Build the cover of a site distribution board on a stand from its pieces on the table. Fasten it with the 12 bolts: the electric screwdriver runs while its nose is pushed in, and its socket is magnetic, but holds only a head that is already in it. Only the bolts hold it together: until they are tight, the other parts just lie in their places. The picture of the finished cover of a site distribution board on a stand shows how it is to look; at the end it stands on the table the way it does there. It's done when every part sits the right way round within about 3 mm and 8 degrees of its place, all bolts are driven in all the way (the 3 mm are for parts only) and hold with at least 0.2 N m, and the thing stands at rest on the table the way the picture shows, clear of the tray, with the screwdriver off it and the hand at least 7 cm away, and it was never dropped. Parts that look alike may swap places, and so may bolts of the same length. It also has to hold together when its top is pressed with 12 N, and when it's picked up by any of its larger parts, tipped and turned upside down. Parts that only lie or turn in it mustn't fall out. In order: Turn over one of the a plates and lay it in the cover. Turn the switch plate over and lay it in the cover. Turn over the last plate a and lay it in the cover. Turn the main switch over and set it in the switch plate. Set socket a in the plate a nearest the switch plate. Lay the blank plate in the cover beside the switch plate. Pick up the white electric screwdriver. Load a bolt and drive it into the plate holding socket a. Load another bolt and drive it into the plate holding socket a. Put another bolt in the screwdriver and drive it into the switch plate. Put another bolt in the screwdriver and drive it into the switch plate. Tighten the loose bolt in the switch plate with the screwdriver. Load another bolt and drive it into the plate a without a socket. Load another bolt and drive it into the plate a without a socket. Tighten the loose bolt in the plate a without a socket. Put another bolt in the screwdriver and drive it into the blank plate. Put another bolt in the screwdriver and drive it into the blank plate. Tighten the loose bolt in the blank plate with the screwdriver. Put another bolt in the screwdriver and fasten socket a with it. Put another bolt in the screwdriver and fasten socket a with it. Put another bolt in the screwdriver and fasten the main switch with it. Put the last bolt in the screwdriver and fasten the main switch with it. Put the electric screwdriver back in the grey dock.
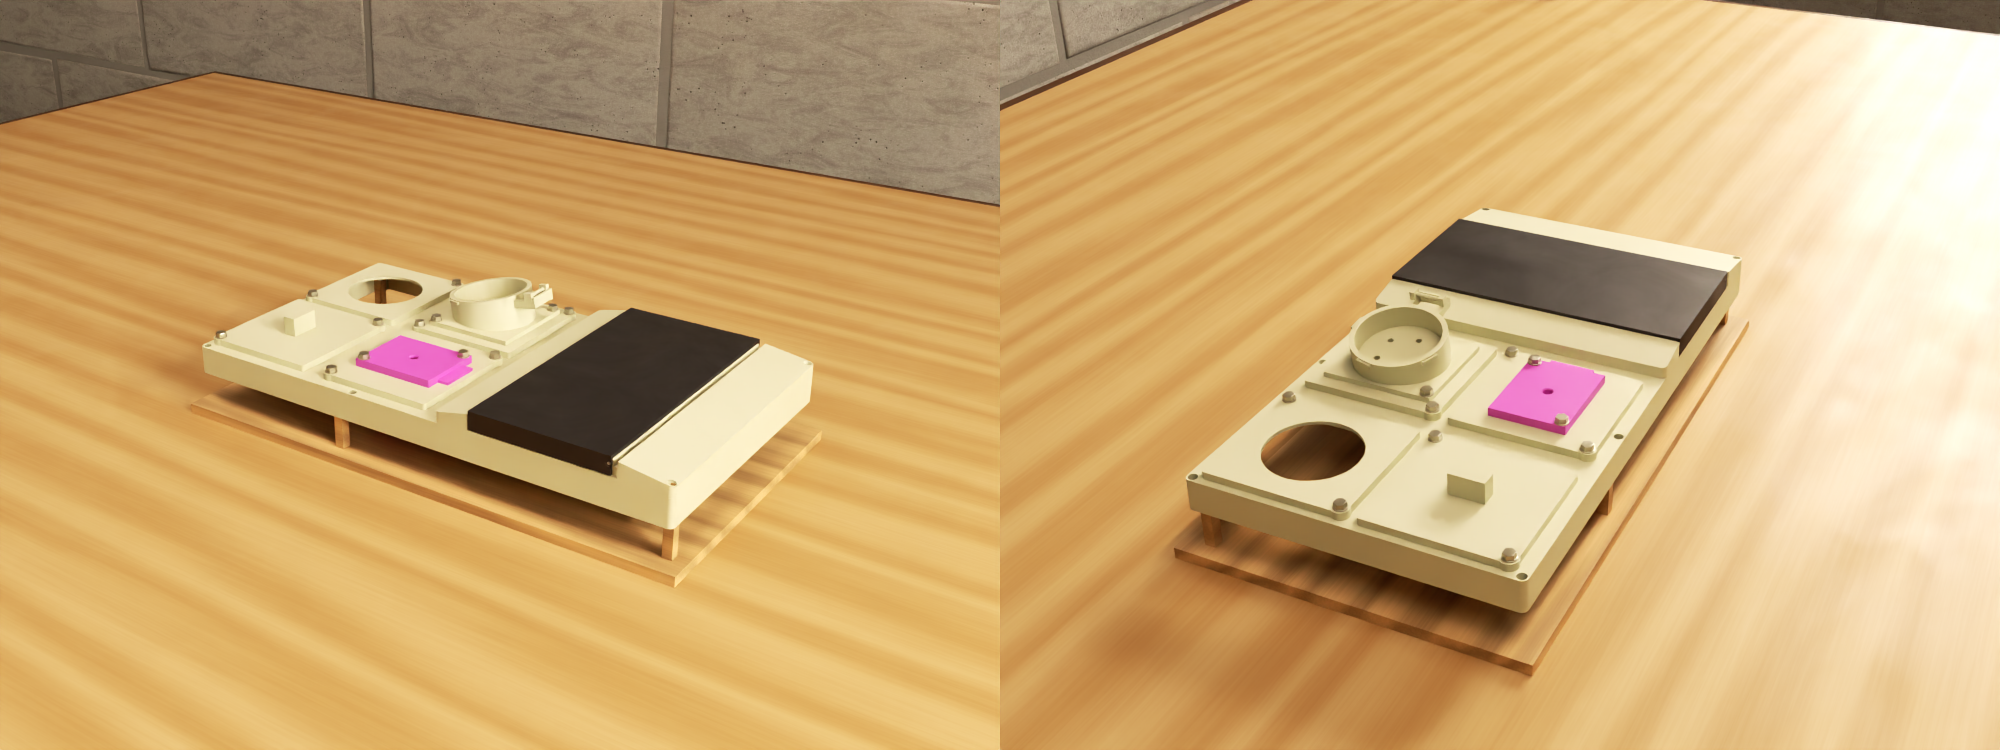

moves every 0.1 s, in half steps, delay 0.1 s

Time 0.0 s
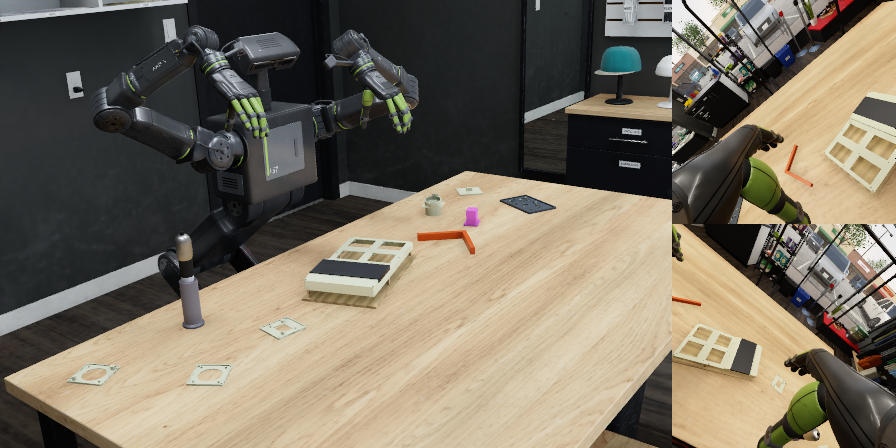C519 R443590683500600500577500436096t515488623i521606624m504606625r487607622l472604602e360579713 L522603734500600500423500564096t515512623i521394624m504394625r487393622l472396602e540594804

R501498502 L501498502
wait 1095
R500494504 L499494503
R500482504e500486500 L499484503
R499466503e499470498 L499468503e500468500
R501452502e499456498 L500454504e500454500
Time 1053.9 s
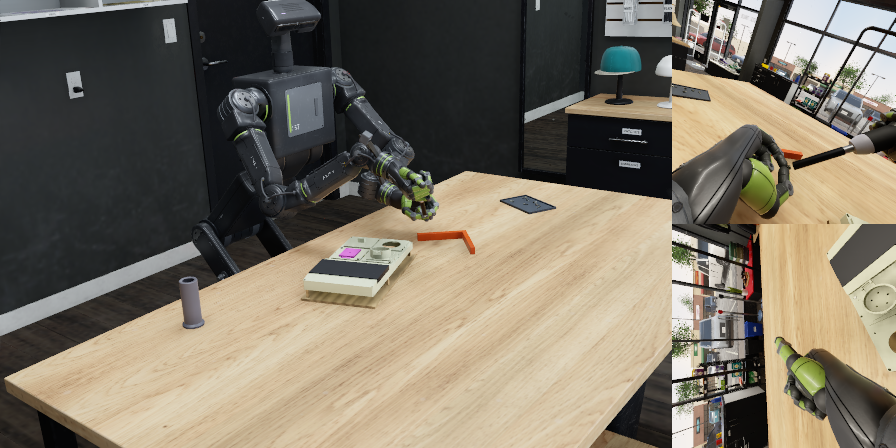C519 R556629701597487480494567426000t566595580i522534571m505529565r489529565l472540572e451656757 L549667738520542411402516486000t517461606i519448608m507456568r490458560l478460554e537651849

hold
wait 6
L499496503
L500494500
L500494500
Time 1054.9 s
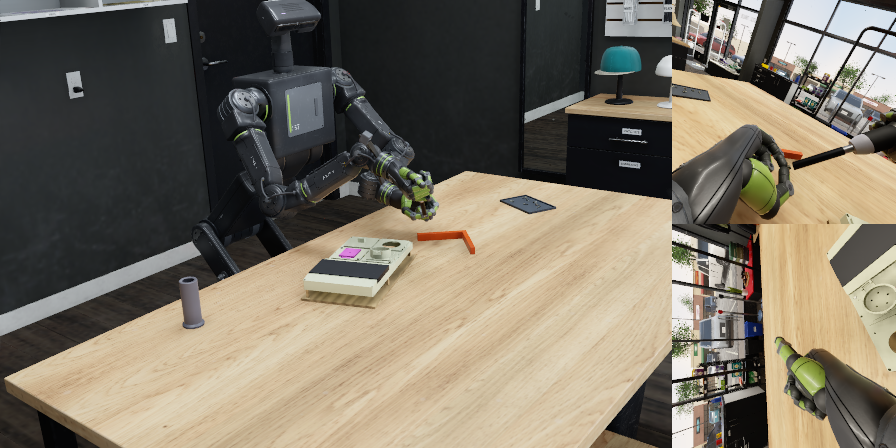C519 R556629701597487480494566426000t566595580i522534571m505529565r489529565l472540572e451656757 L549667738520542411402516486000t518461605i519448608m507456568r490458560l478460554e537651849

L497494499
L497494499
L500494500
hold
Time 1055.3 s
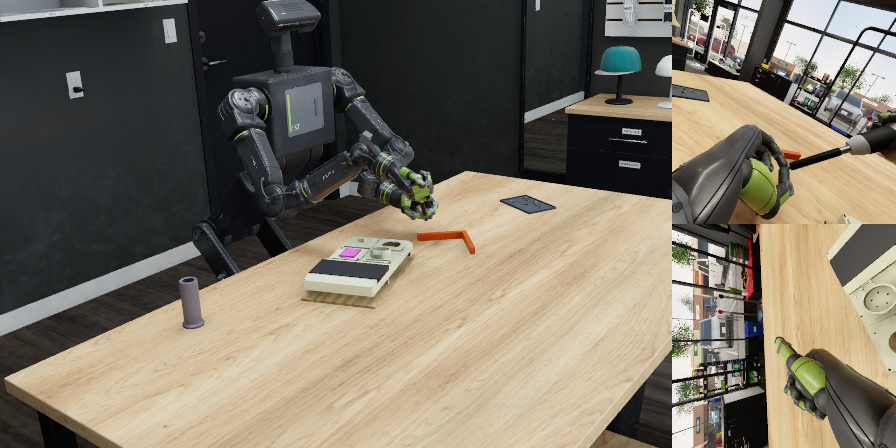C519 R556629701597487480494567426000t566595580i522534571m505529565r489529565l472540572e451656757 L549666737520542411402516486000t518461605i519448608m507456568r490458560l478460554e537650848

hold
L499498503
L497496502
L499496503
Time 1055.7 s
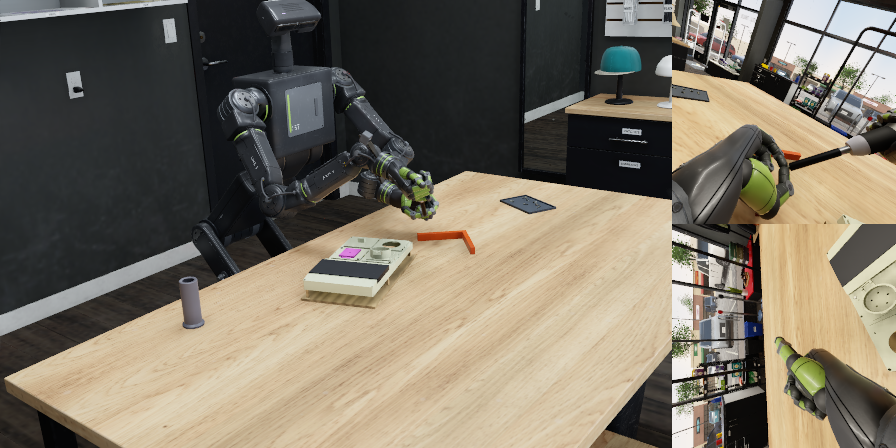C519 R556629701597487480494567426000t566595580i522534571m505529565r489529565l472540572e451656757 L549666737520542411402516485000t518461605i519448608m507456568r490458560l478460554e537650848

hold
L501496502
hold
L498496501
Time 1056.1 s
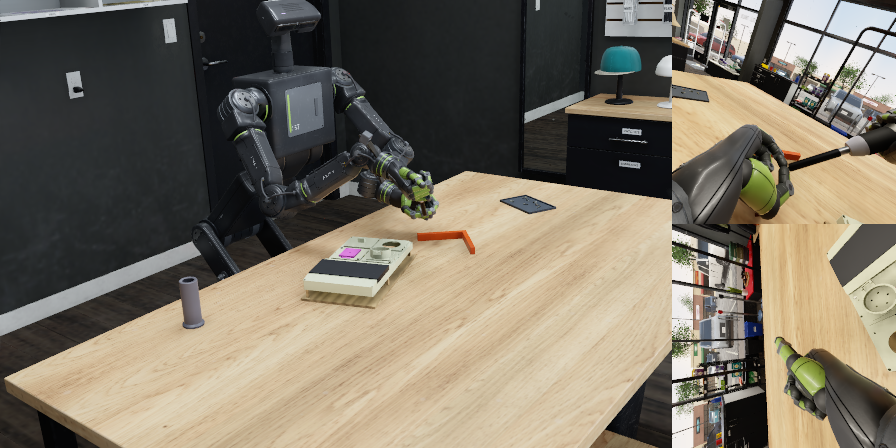C519 R556629701597487480494566426000t566595580i522534571m505529565r489529565l472540572e451656757 L549666737520542411402516486000t518461605i519448608m507456568r490458560l478460554e537650848

L498496501
L499496503
L501498506e506494501
L502502511
L503506512t500498499
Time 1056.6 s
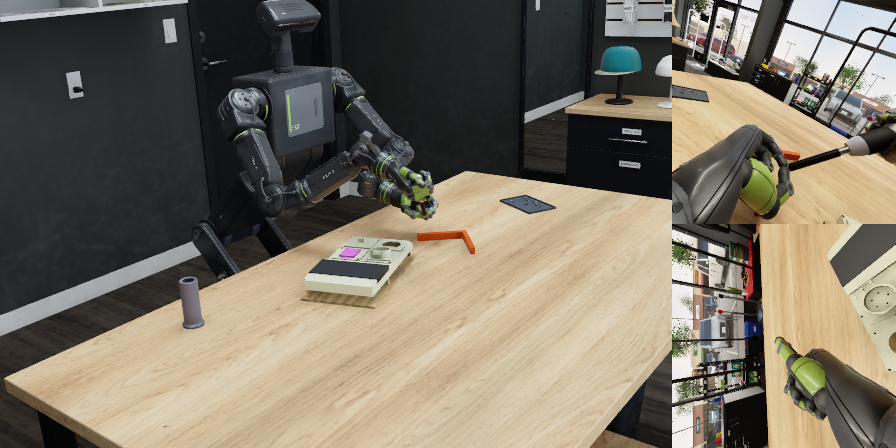C519 R556629701597487480494567426000t566595580i522534571m505529565r489529565l472540572e451655757 L549666737520542411402516486000t518461605i519448608m507456568r490458560l478460554e538650848

Li500503499
Lt500499500i501503498
hold
hold
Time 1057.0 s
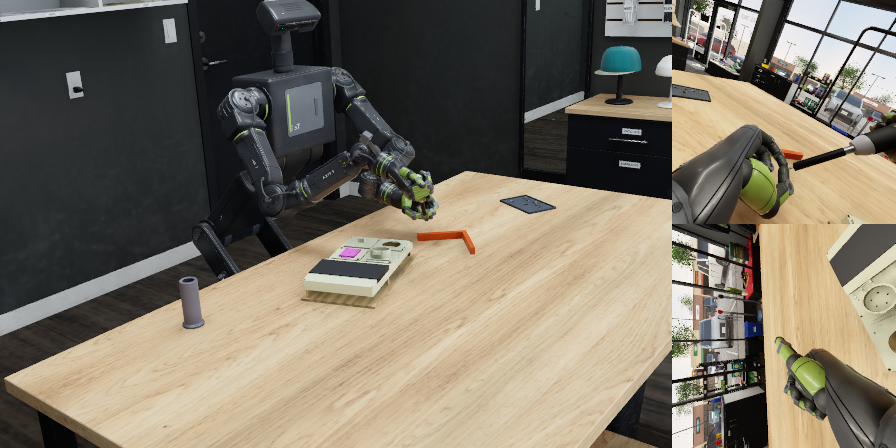C519 R556629701597487480494567426000t566595580i522534571m505529565r489529565l472540572e451655757 L549667738520542411402516486000t518460605i519449608m507456568r490458560l478460554e538650849

hold
Li500502499
hold
hold
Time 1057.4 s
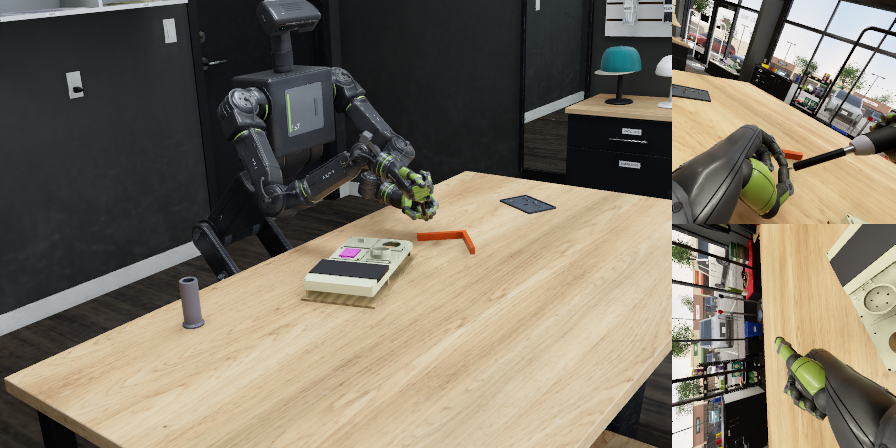C519 R556629701597487480494566426000t566595580i522534571m505529565r489529565l472540572e451655757 L549667738520542411402516486000t518460605i519449607m507456568r490458560l478460554e538650849

hold
hold
L499498503
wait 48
Lt500502501i500498500m500500502r500500502l500500502
Lt500504501i499494500m500500505r500499503
Lt500505501i499492500m499500505r500499504l501502503
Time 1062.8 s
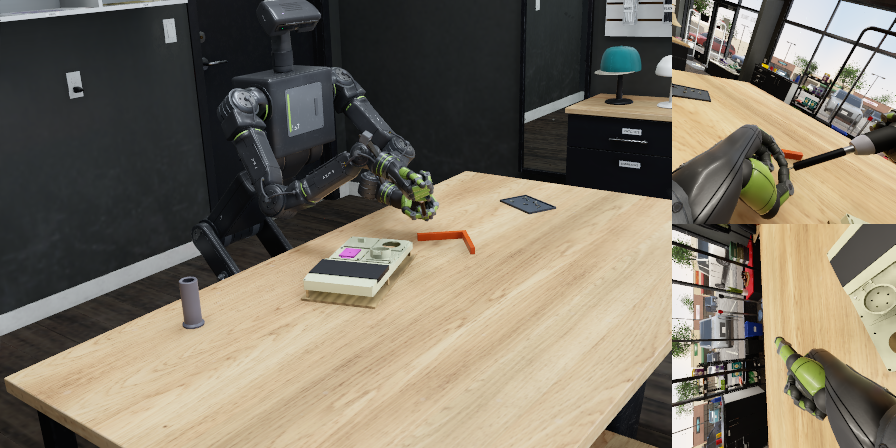C519 R556629701597487480494566426000t566595580i522534571m505529565r489529565l472540572e451655757 L549667738520542411402516486000t518462605i519447607m507456570r490458562l478460556e538650849

Lm500501504r500500502l501502503
Lm500500502r500500502
R498494501 L500498504r500501501
R499492498 L498498508l500499501
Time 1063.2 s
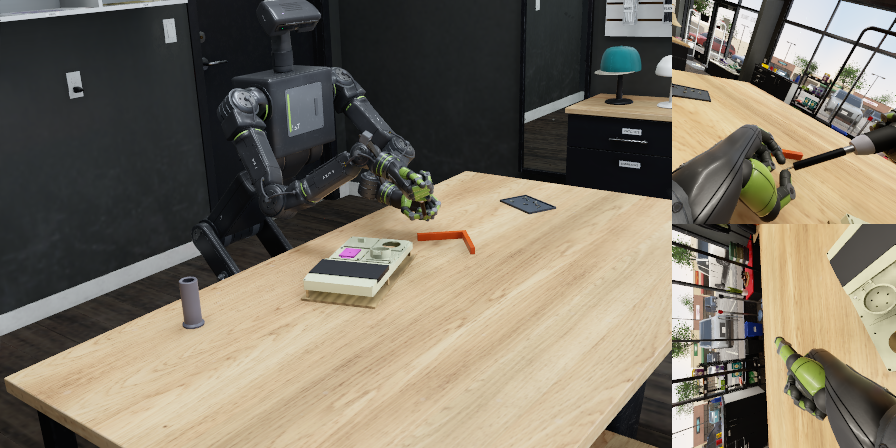C519 R556629701597487480494567426000t566595580i522534571m505529565r489529565l472540572e451655757 L549667738520542411402516486001t518465606i518441608m507457574r490458565l479462558e538650849

R498484492497500502500 L498498513r500501501
R494476487490500504500 L497496514501502502500
R488470484482498504500 L491492508502504503500r500501501
R483466484471498506500 L481486495504506507500
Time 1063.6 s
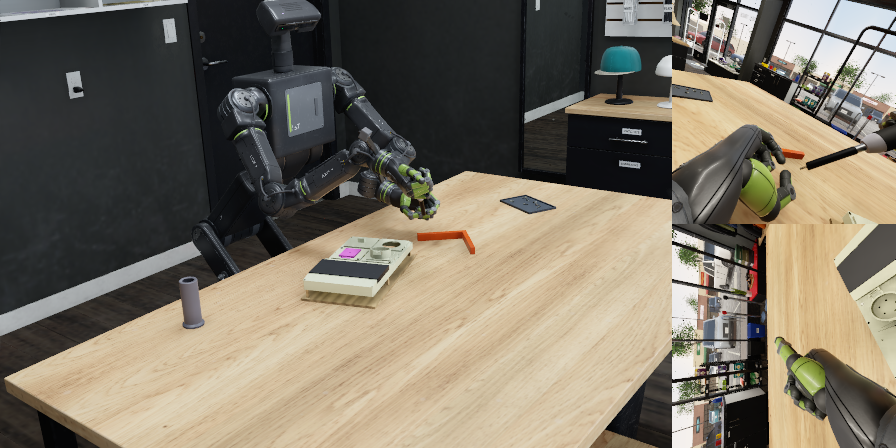C519 R555626699597487481493562422000t566595580i522534571m505529565r489529565l472540572e451654755 L548667740519542411402515487002t518465606i518441608m507456574r490459565l479461559e539651850

R478464488460498508500 L472478477506508510500
R474464492451496509500 L462472458508510514500e489476460
R472468493448496511500 L461470449508512514500e492462449
R476468496448496511500 L464472449508512514500e499450449
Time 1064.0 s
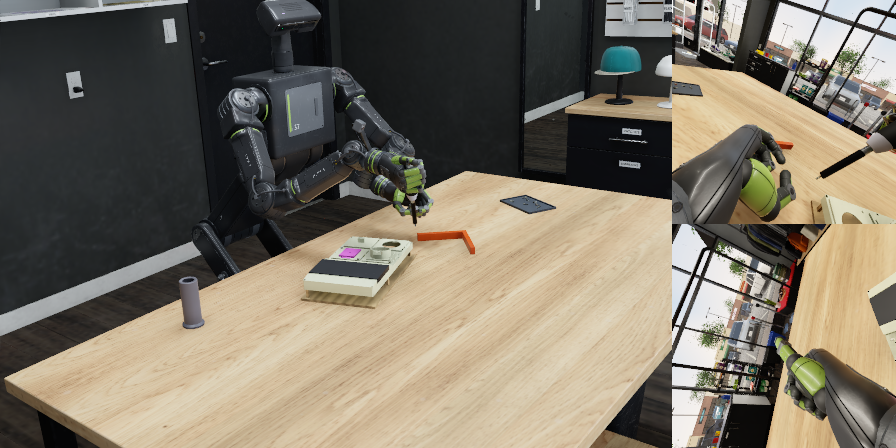C519 R550620696598488487492534406000t566595580i522534571m505529565r489529565l472540572e444653751 L541663733509548413400507494002t518465606i518441608m507456574r490460566l479461559e538648846

R479468496451498509500 L473476460508510509500e503448458
R481478500459498509500 L484480477506506506500e504460472
R485492502466498507500 L492486491503504505500
R489508502479498504500 L497492499
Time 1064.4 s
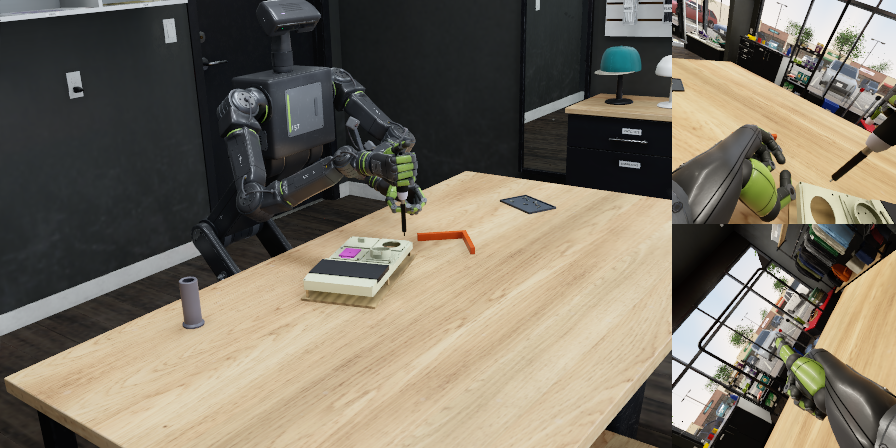C519 R545615695599491494493497400000t566595580i522534571m505529565r489528565l472540572e436652747 L536659725500553415400501500002t518465606i518441608m507456574r490460566l479461559e538638837

R493516500489500502500
R496520500
R498518504
R499512503
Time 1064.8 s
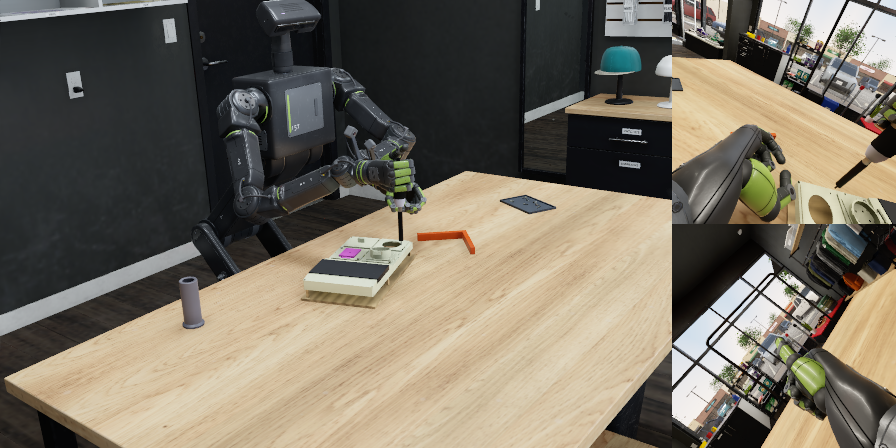C519 R544620694599491494493492401000t566595580i522534571m505529565r489528565l472540572e435655750 L536658725500553415400500501002t518465606i518441608m507456574r490460566l479461559e538637837

R499506503
hold
hold
hold
hold
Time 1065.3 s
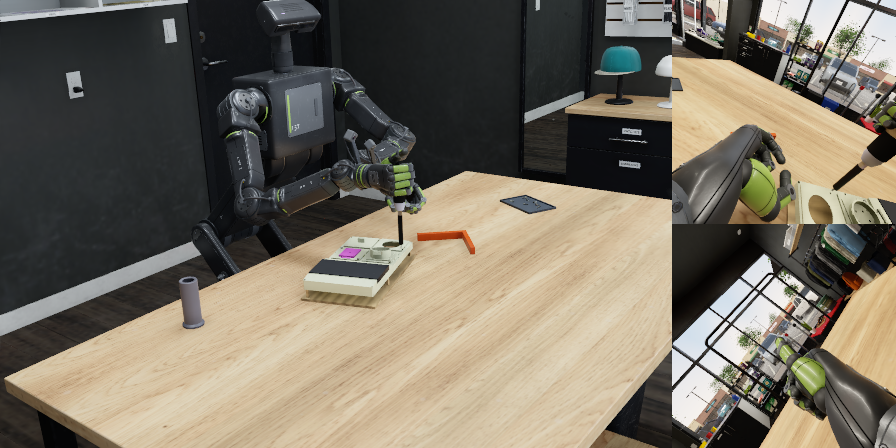C519 R544621694599491494493492401000t566595580i522534571m505529565r489528565l472540572e435656751 L536658725500553415400500501002t518465606i518441608m507456574r490460566l479461559e538638837

hold
hold
L499498503
hold
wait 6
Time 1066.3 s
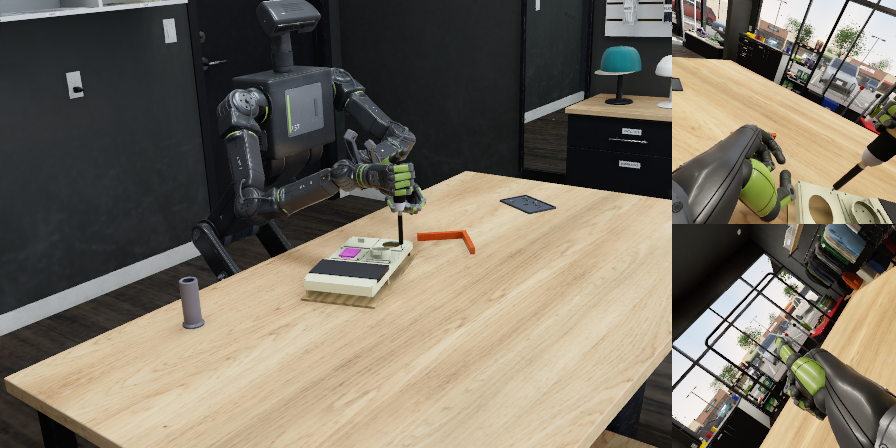C519 R544621694599491494493492401000t566595580i522534571m505529565r489528565l472540572e435656751 L536658725500553415400500501002t518465606i518441608m507456574r490460566l479461559e538638837

hold
hold
hold
hold
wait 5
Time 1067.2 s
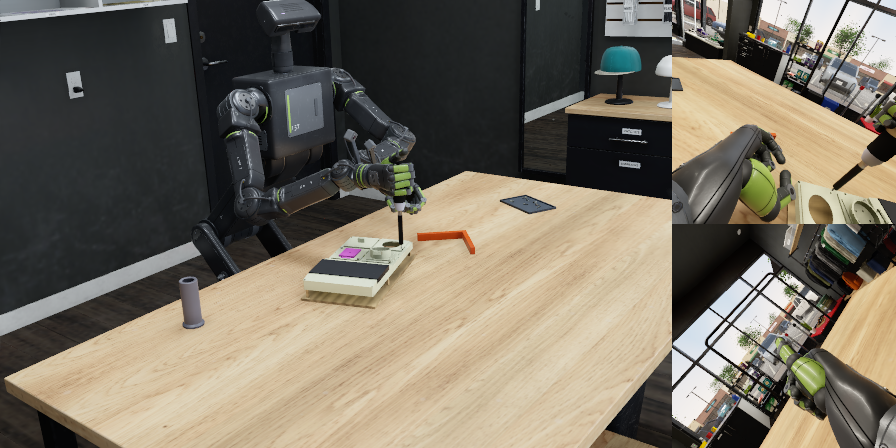C519 R544621694599491494493492401000t566595580i522534571m505529565r489528565l472540572e435656751 L536658725500553415400500501002t518465606i518441608m507456574r490460566l479461559e538638837

hold
hold
hold
hold
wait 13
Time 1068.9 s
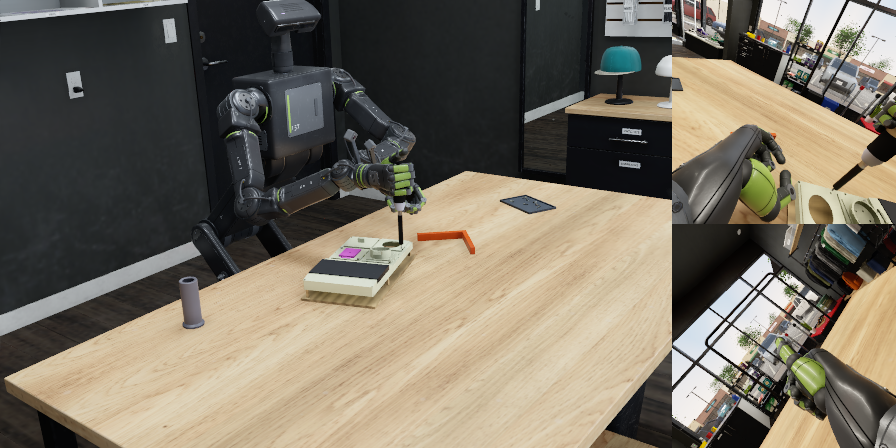C519 R544621694599491494493492401000t566595580i522534571m505529565r489528565l472540572e435656751 L536658725500553415400500501002t518465606i518441608m507456574r490460566l479461559e538638837

hold
hold
hold
hold
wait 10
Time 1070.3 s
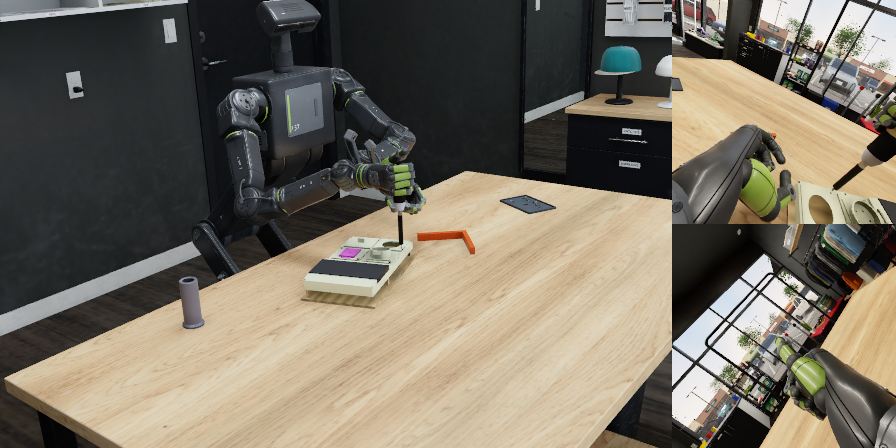C519 R544621694599491494493492401000t566595580i522534571m505529565r489528565l472540572e435656751 L536658725500553415400500501002t518465606i518441608m507456574r490460566l479461559e538638837

hold
hold
hold
hold
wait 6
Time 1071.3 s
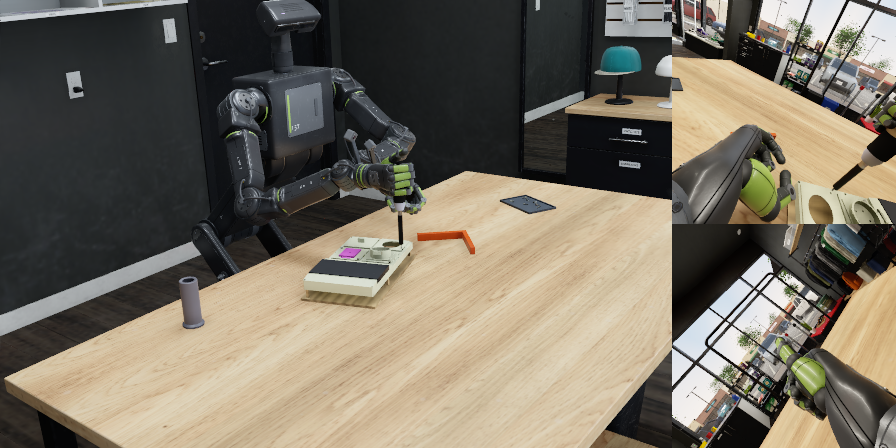C519 R544621694599491494493492401000t566595580i522534571m505529565r489528565l472540572e435656751 L536658725500553415400500501002t518465606i518441608m507456574r490460566l479461559e538638837

hold
hold
hold
hold
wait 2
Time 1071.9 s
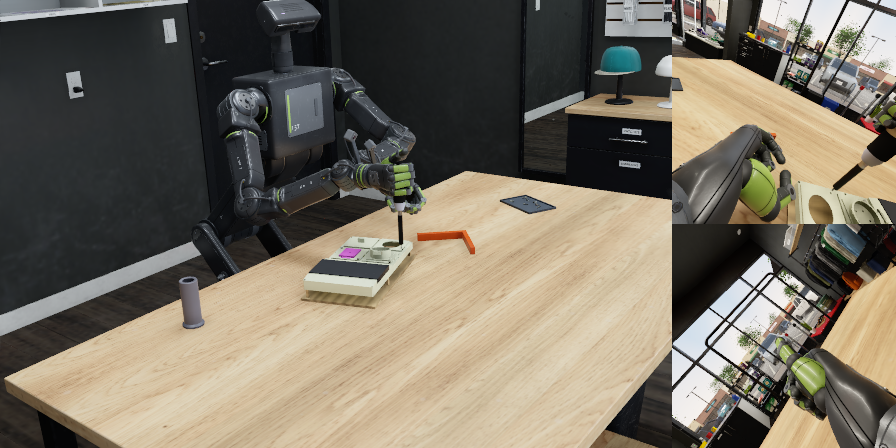C519 R544621694599491494493492401000t566595580i522534571m505529565r489528565l472540572e435656751 L536658725500553415400500501002t518465606i518441608m507456574r490460566l479461559e538638837

hold
hold
hold
hold
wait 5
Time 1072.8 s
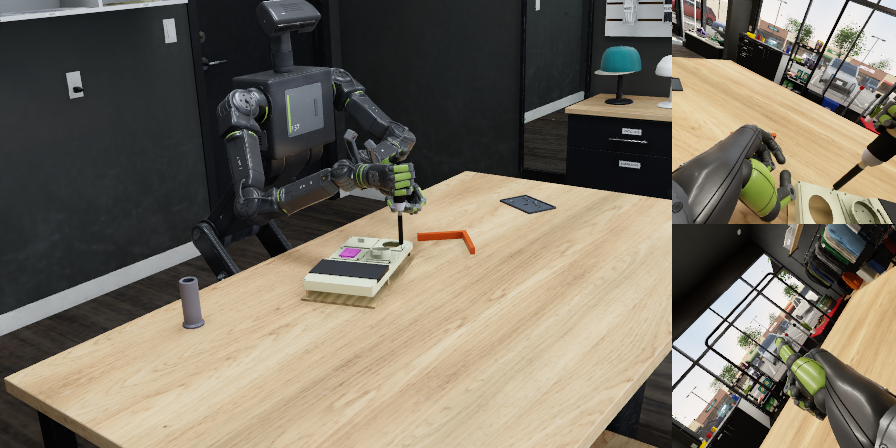C519 R544621694599491494493492401000t566595580i522534571m505529565r489528565l472540572e435656751 L536658725500553415400500501002t518465606i518441608m507456574r490460566l479461559e538638837

hold
hold
hold
hold
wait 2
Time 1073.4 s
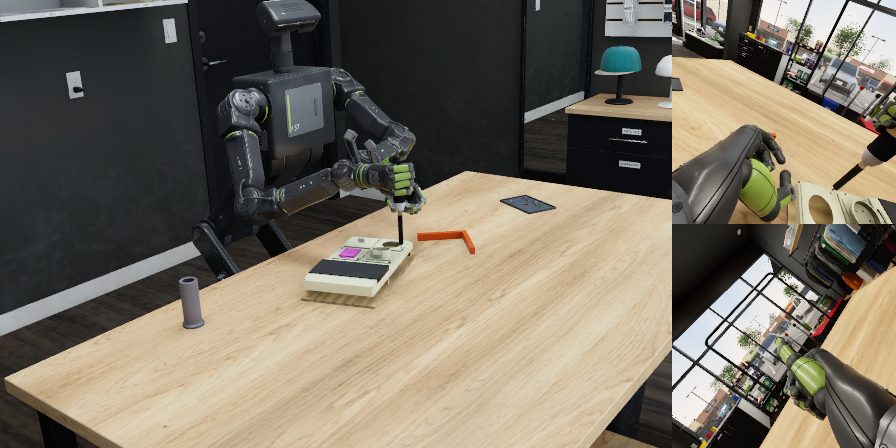C519 R544621694599491494493492401000t566595580i522534571m505529565r489528565l472540572e435656751 L536658725500553415400500501002t518465606i518441608m507456574r490460566l479461559e538638837

hold
hold
hold
hold
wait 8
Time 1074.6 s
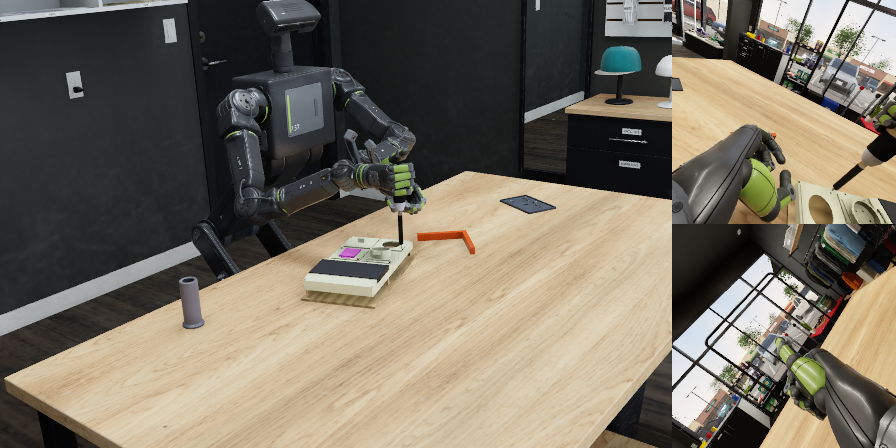C519 R544621694599491494493492401000t566595580i522534571m505529565r489528565l472540572e435656751 L536658725500553415400500501002t518465606i518441608m507456574r490460566l479461559e538638837

hold
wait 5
R499498506
hold
R497500507
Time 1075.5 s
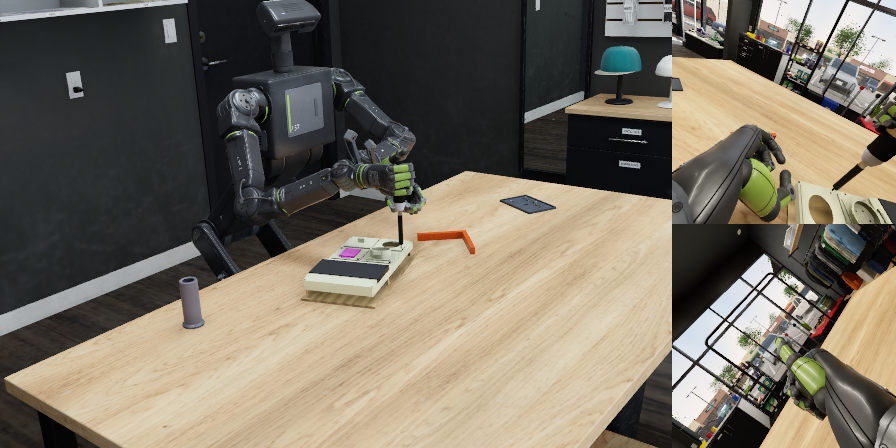C519 R544621694599491494493492401000t566595580i522534571m505529565r489528565l472540572e435656751 L536658725500553415400500501002t518465606i518441608m507456574r490460566l479461559e538638837

hold
R498498504
hold
R499498503
hold
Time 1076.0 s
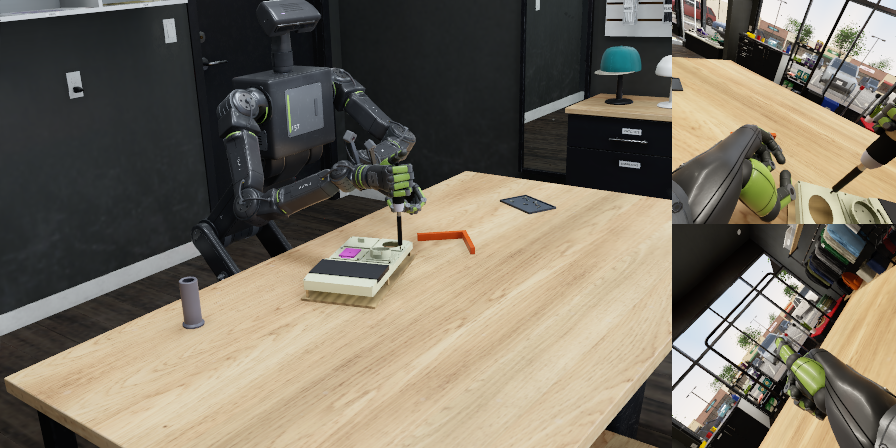C519 R544622695599491494493492401000t566595580i522534571m505529565r489528565l472540572e434657751 L536658725500553415400500501002t518465606i518441608m507456574r490460566l479461559e538638837

R499498506
hold
hold
R500498504
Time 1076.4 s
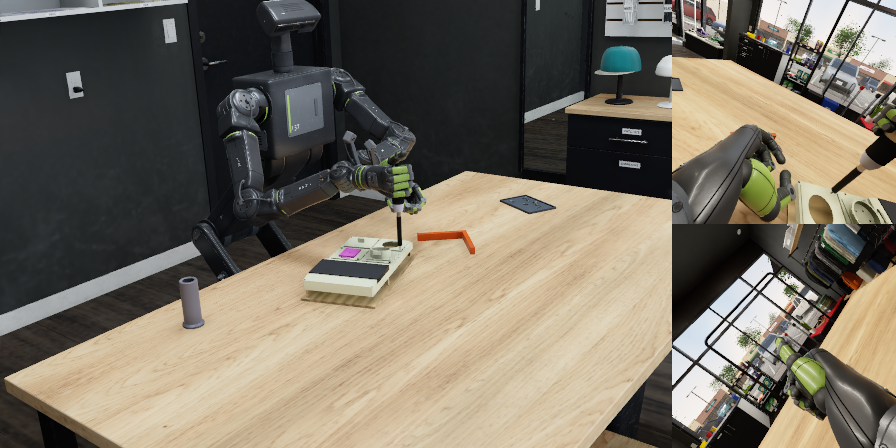C519 R543622695599491494493492401000t566595580i522534571m505529565r489528565l472540572e434657751 L536658725500553415400500501002t518465606i518441608m507456574r490460566l479461559e538638837

hold
R499500503
hold
hold
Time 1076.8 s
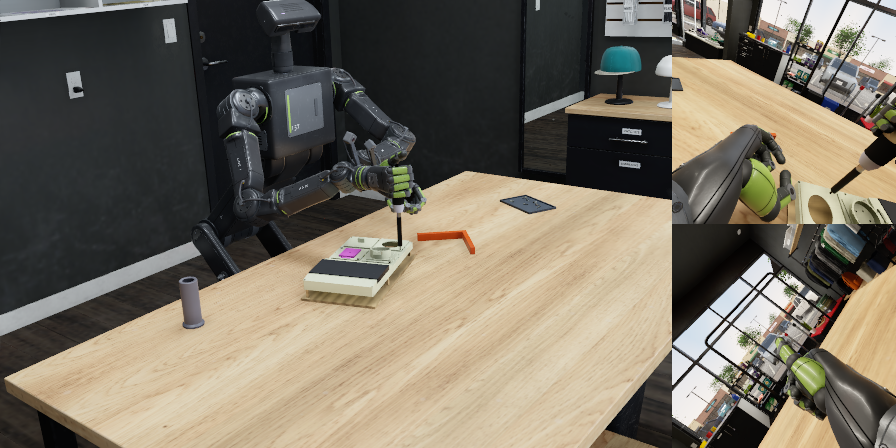C519 R544623695599491494493492401000t566595580i522534571m505529565r489528565l472540572e434657752 L536658725500553415400500501002t518465606i518441608m507456574r490460566l479461559e538638837

R501496502
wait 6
R500496504
hold
hold
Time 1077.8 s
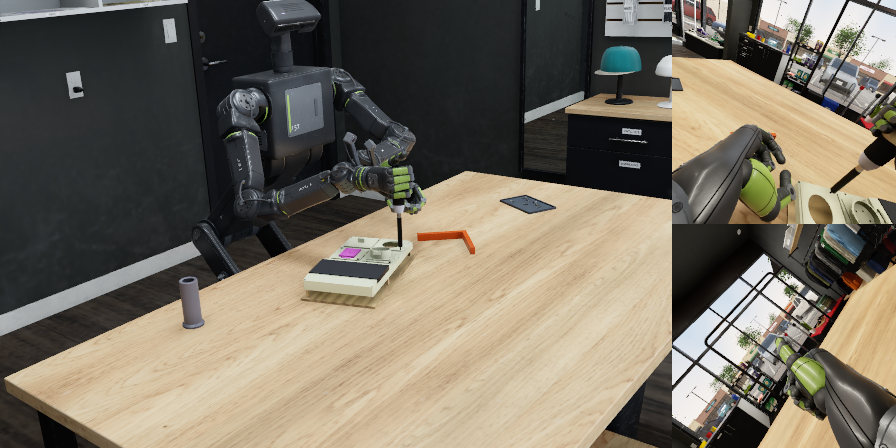C519 R544623695599491494493492401000t566595580i522534571m505529565r489528565l472540572e434657752 L536658725500553415400500501002t518465606i518441608m507456574r490460566l479461559e538638837

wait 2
R498496504
R498498504
R499500503
R499500503
R499502503
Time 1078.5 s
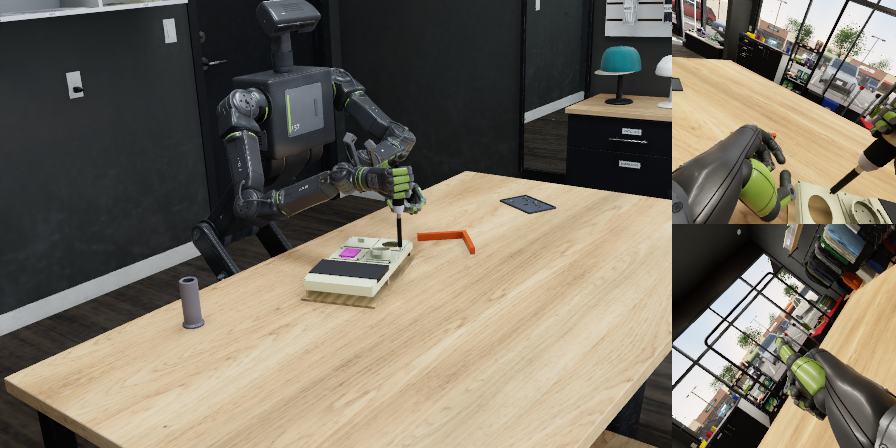C519 R544623695599491494493492401000t566595580i522534571m505529565r489528565l472540572e434658752 L536658725500553415400500501002t518465606i518441608m507456574r490460566l479461559e538638837

hold
R499500503
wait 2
R499496503
hold
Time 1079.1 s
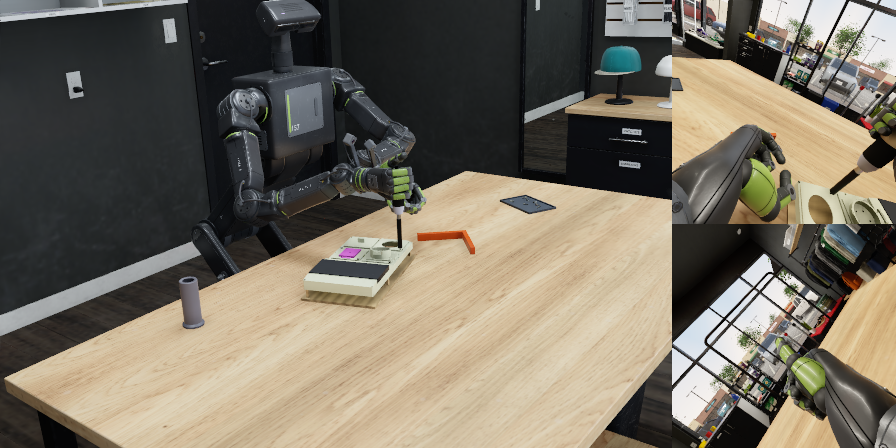C519 R544624695599492494493492401000t566595580i522534571m505529565r489528565l472540572e434658752 L536658725500553415400500501002t518465606i518441608m507456574r490460566l479461559e538638837

hold
hold
hold
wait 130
R502498503 L508498509502500499500
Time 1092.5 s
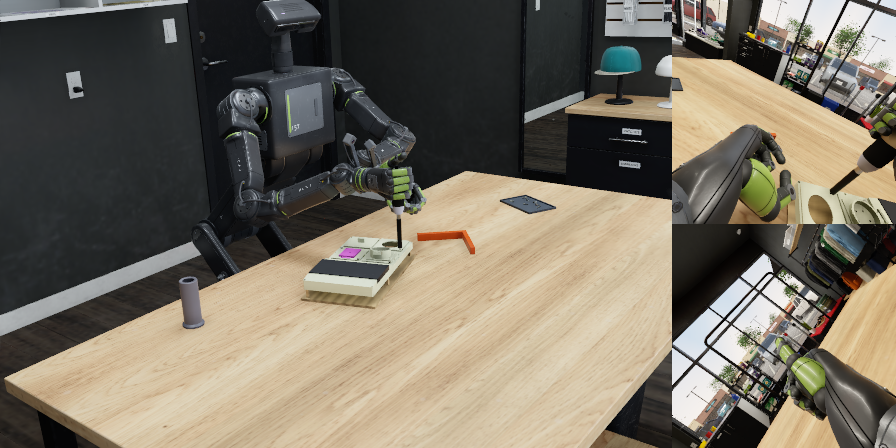C519 R543624695599491494493492401000t566595580i522534571m505529565r489528565l472540572e434658752 L536658725500553415400500501002t518465606i518441608m507456574r490460566l479461559e538638837

L518498517504502500500e521488511
R501502502 L537500529509504499500
R501506502 L552502539512504497500e543486532
R501508502r499502495 L566508551516504495500
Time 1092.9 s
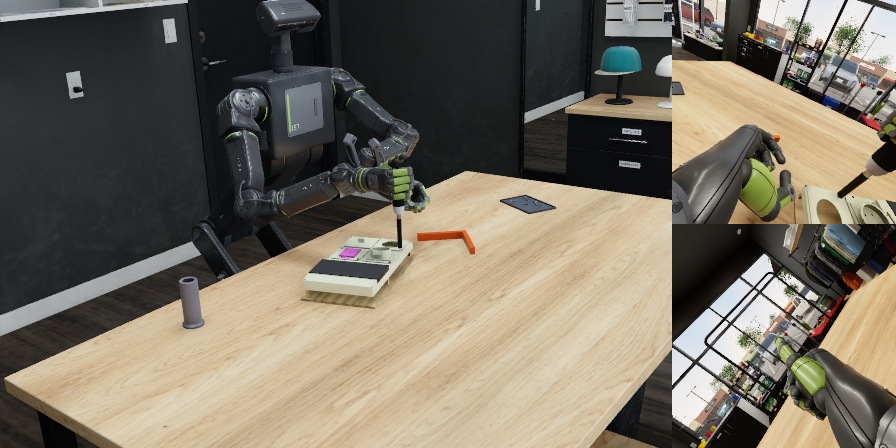C519 R544624695599491494493492401000t566595580i522534571m505529565r489528565l472540572e434658752 L542659729499557418400501502002t518465606i518441608m507456574r490460566l479461559e545635842

R501510502 L579508560520506495500e555482555
R501508502500500500500 L581510563521508496500
R499508503r500502495 L580510561521508496500e549476557
R498508501 L578508562520506495500
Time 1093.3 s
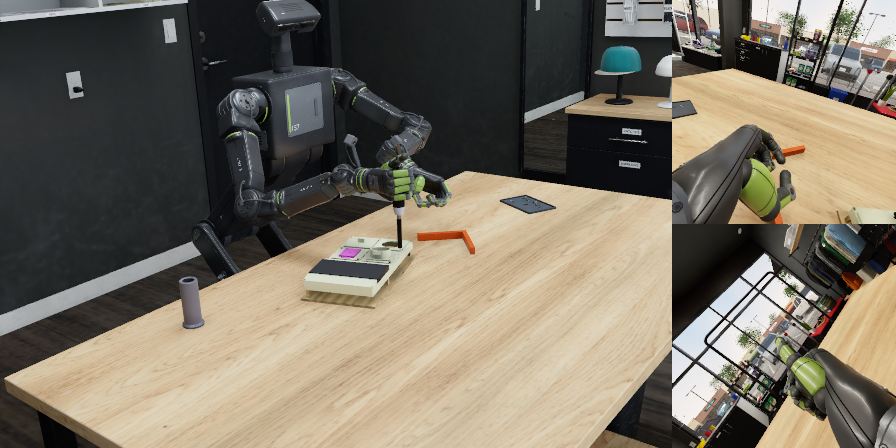C519 R544624695600492494494492401000t566595580i522534571m505529565r489528565l472540572e434658752 L558662742497569427400504507002t518465606i518441608m507456574r490460566l479461559e556631854

L576508563520506495500e539474556
L579510564520506495500
L581512563521506496500
L581512563521506496500e525472548
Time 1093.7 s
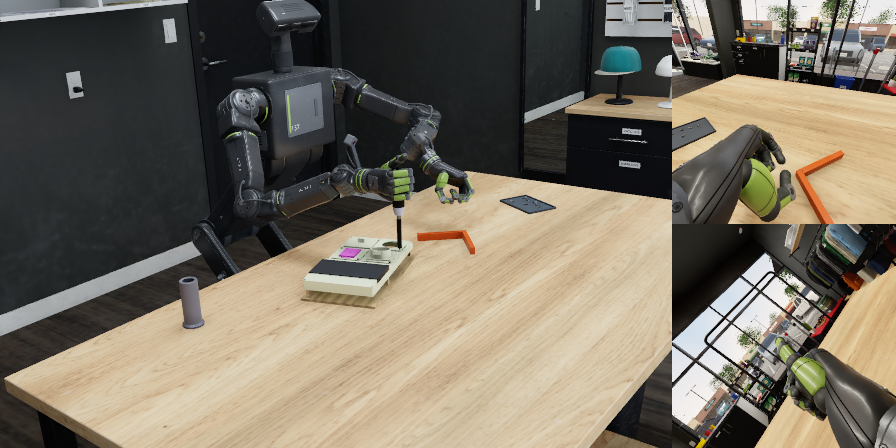C519 R544624695600492494494491401000t566595580i522534571m505529565r489528564l472540572e434658752 L575665756497579439401506513002t518465606i518441608m507456574r490460566l479461559e563626866

R501508502 L578510565520506495500
L575512562520506495500
R498508501 L575514557521506496500
L577512556520506495500e512474528
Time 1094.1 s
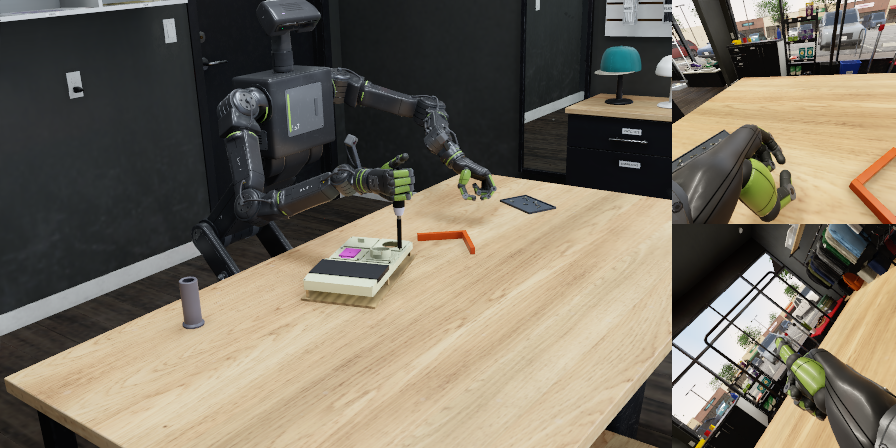C519 R544625695600493494494491401000t566595580i522534571m505529565r489528564l472540572e434658752 L593668770497588452402507518002t518465606i518441608m507456574r490460566l479461559e567622876

L581510558522506494500
L576510559520506495500
L572510557520506495500
L574510555520506495500
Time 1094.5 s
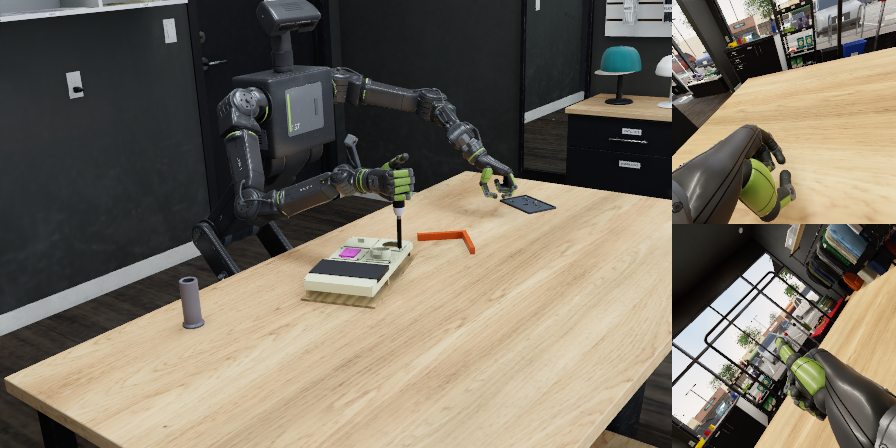C519 R544625695600493494494491401000t566595580i522534571m505529565r489528564l472540572e434658752 L610672784498594466403507524002t518465606i518441608m507456574r490460566l479461559e569617881

L575510557521506496500e505484504
L580512561521506496500
L583512562520506495500
L573512554517506494500
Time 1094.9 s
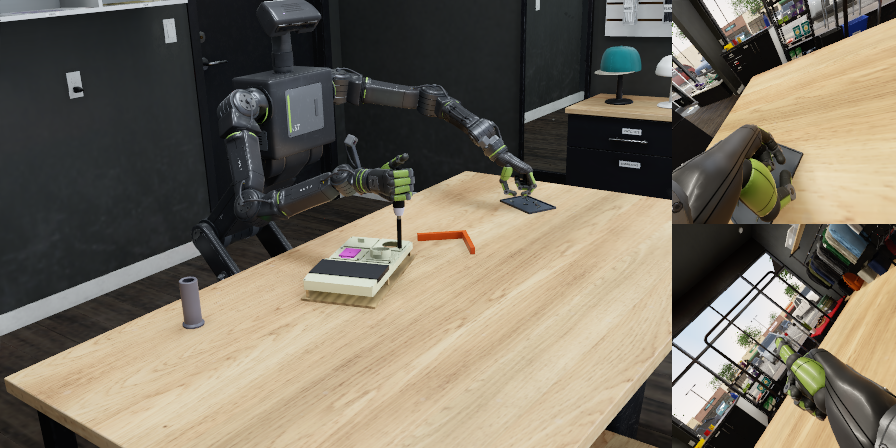C519 R544625695600493494494491401000t566595580i522534571m505529565r489528564l472540572e434658752 L627675797500598482405505530002t518465606i518441608m507456574r490460566l479461559e570615881

L558510542516506495500
L539506530512504497500
L526500519508502498500
L513496510
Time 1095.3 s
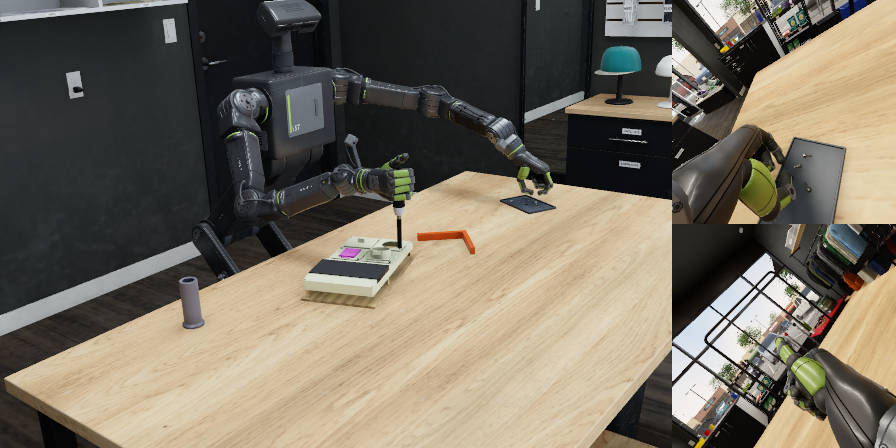C519 R544625695600493494494491401000t566595580i522534571m505529565r489528564l472540572e434658752 L639677806501600492406504534002t518465606i518441608m507456574r490460566l479461559e569615878

L504496502501500497500
hold
hold
hold
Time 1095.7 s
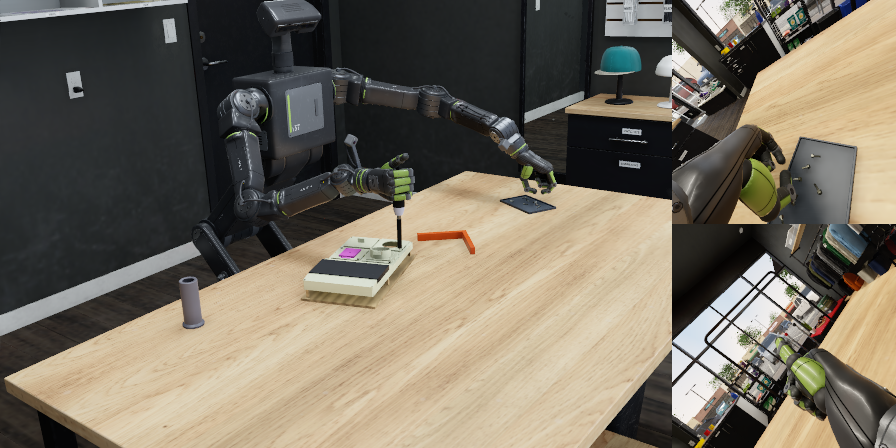C519 R544625695600493494494491401000t566595580i522534571m505529565r489528564l472540572e434658752 L640677807503600493406505534002t518465606i518441608m507456574r490460566l479461559e569615878

hold
hold
hold
hold
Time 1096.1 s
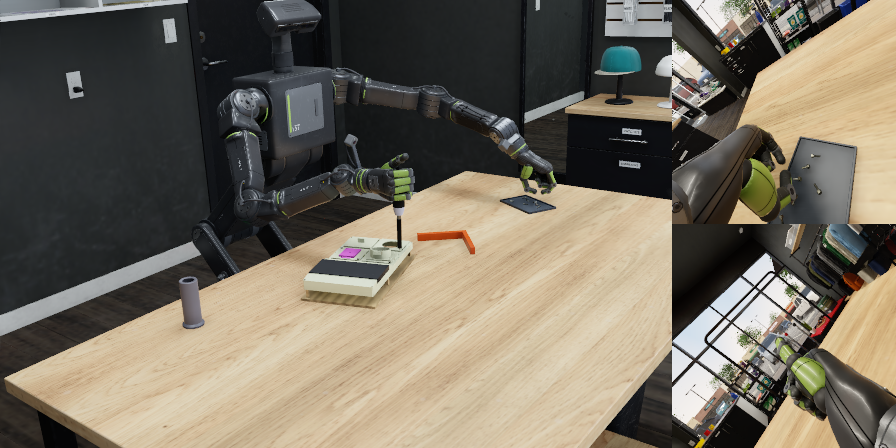C519 R544625695600493494494491401000t566595580i522534571m505529565r489528564l472540572e434658752 L640677807503600493406505534002t518465606i518441608m507456574r490460566l479461559e569615878

hold
hold
hold
hold
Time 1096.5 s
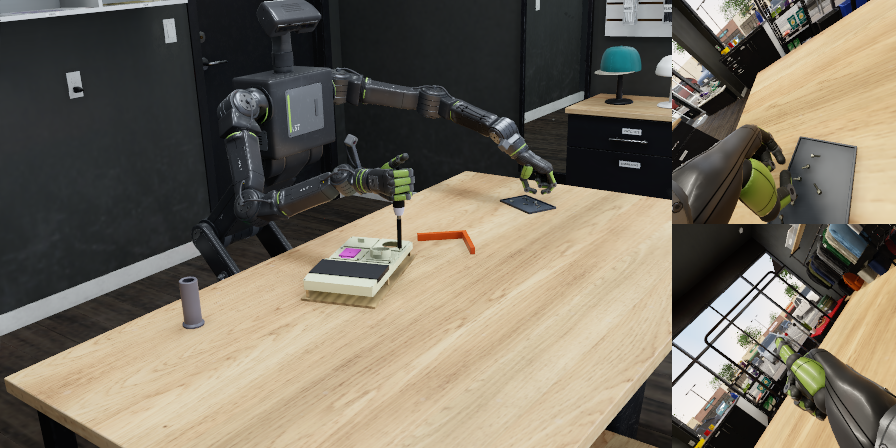C519 R544625695600493494494491401000t566595580i522534571m505529565r489528564l472540572e434658752 L640677807503600493406505534002t518465606i518441608m507456574r490460566l479461559e569615878

hold
hold
hold
hold
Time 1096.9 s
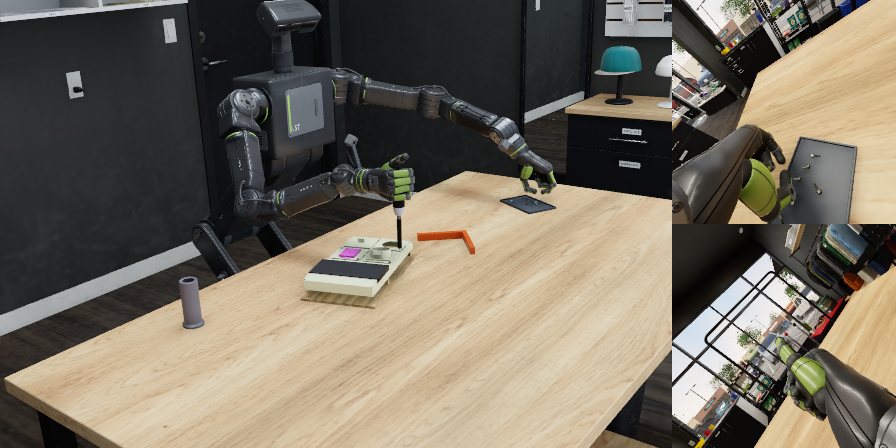C519 R544625695600493494494491401000t566595580i522534571m505529565r489528564l472540572e434658752 L640677807503600493406505534002t518465606i518441608m507456574r490460566l479461559e569615878

hold
L494498499
L487498494
L474496485499502503500e502492499
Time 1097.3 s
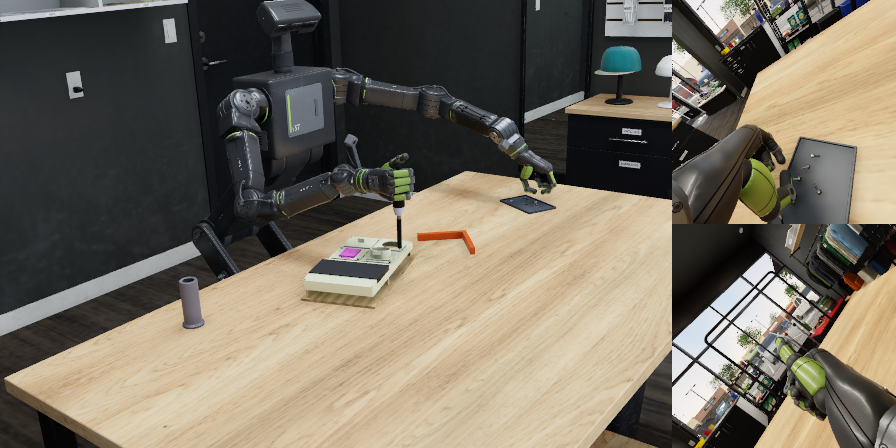C519 R544625695600493494494491401000t566595580i522534571m505529565r489528564l472540572e434658752 L640677806503600493406505534002t518465606i518441608m507456574r490460566l479461559e569615878

L458494470498504504500
L442490456496504505500
L425492443496504505500
L416490436494504506500
